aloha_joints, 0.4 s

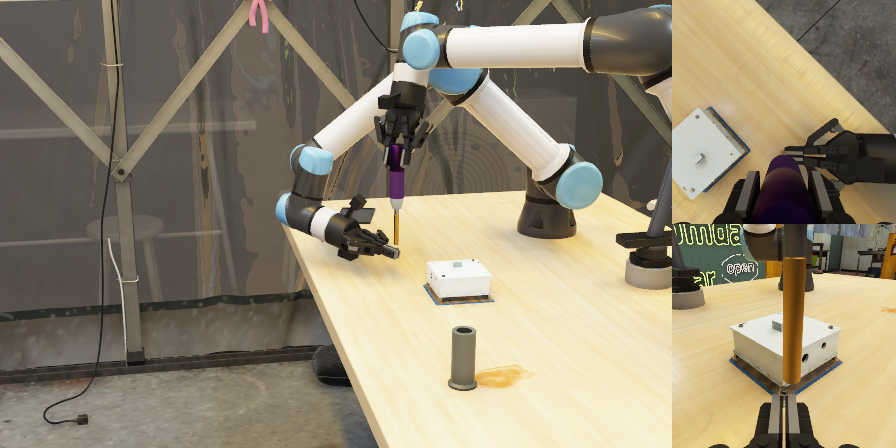R joints -1 48 80 53 47 10, 546 -136 64, -69 69 -20, 71 71 0, 1. L joints 44 31 62 94 107 89, 533 -116 281, 22 20 -95, 71 -70 1, 32. Camera 979 1712 656, -16 -95 -27, -99 17 -1
[0.760, 0.533, 1.090, 1.641, 1.872, 1.549, 0.37, -0.026, 0.838, 1.395, 0.923, 0.828, 0.180, 0.02]

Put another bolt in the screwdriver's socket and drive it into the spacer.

[0.765, 0.531, 1.101, 1.650, 1.871, 1.555, 0.26, -0.026, 0.837, 1.396, 0.924, 0.828, 0.180, 0.00]
